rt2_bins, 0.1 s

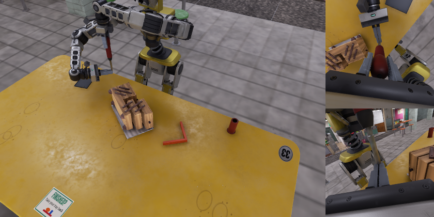R 323 -134 158, -70 70 -12, 70 71 0, 1. L 314 -127 346, 2 -2 -100, -94 -34 -1, 34. Base. Camera 1148 668 1008, -60 -32 -73, -47 88 0

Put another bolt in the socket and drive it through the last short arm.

0 128 128 128 128 128 128 255 128 128 128 128 128 128 254 128 128 128
